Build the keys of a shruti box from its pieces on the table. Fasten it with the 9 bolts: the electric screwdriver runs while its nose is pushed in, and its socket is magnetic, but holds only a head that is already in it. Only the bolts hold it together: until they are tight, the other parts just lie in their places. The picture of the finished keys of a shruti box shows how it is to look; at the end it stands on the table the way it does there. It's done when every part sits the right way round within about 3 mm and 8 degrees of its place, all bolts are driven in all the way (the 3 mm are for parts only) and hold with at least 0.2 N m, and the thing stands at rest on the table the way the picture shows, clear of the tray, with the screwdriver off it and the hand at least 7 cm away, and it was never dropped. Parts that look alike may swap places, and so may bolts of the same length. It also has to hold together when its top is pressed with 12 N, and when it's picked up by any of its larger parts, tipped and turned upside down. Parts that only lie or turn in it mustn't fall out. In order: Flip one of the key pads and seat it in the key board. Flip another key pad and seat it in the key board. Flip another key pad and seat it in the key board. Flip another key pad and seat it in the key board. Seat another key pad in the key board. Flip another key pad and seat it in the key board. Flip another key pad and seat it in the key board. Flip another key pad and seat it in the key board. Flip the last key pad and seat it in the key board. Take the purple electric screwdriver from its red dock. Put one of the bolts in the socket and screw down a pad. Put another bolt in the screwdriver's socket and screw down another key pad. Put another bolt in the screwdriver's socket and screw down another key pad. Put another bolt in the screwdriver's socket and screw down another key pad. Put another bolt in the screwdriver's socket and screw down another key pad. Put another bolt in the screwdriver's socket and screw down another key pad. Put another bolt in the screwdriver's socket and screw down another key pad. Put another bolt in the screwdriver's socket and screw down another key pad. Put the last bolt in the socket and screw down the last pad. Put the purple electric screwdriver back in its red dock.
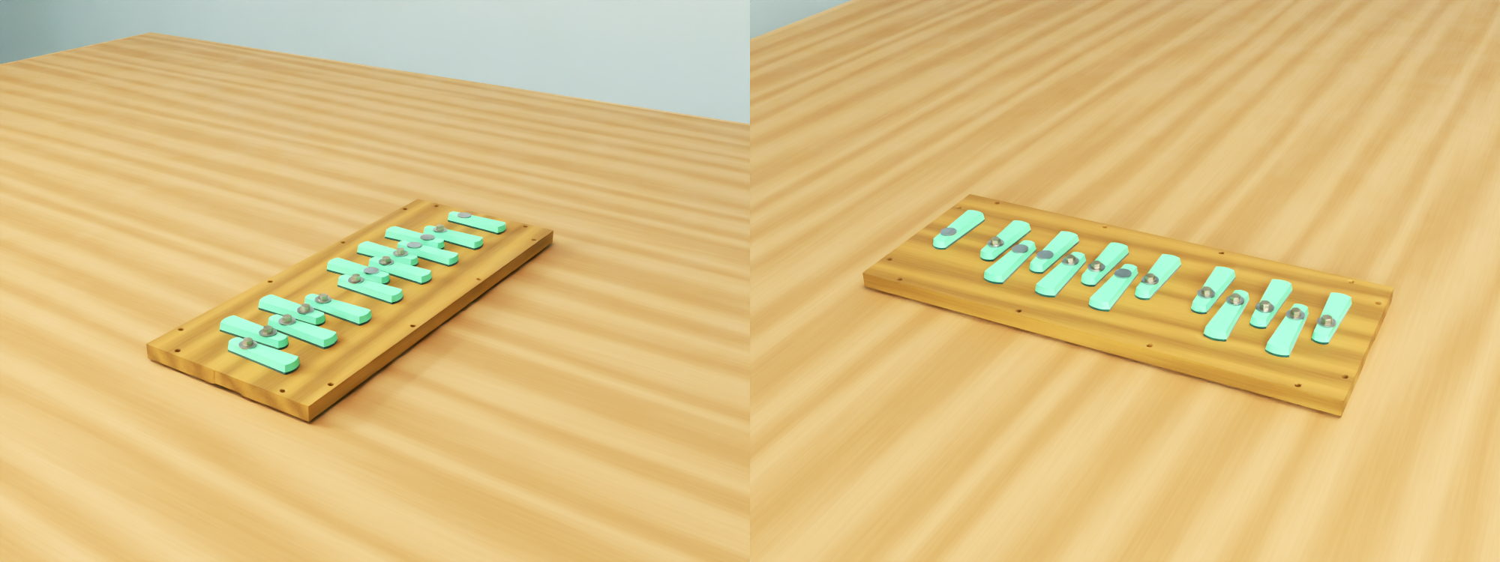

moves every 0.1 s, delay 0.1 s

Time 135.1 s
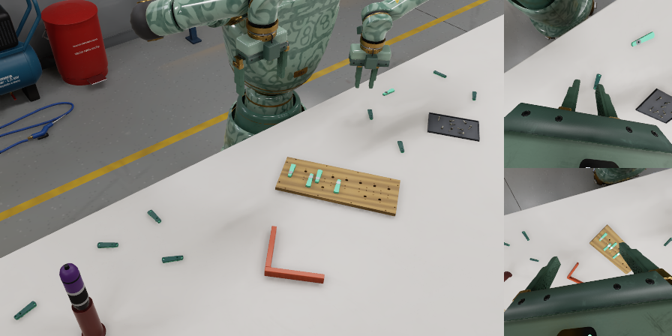C543 R505667502503600499579498562110e441637523 L584715574499600499600501496030e641639614

hold
B501500500
B504500500
B510500500
L500500500 B515500500
B518500500
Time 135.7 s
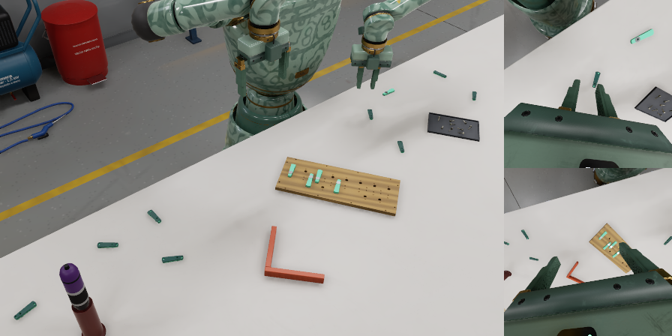C543 R507667499503600498579498562110e444637521 L586715571499600499600501496030e643638611

B519500500
B519500500
B516500500
B512500500
hold
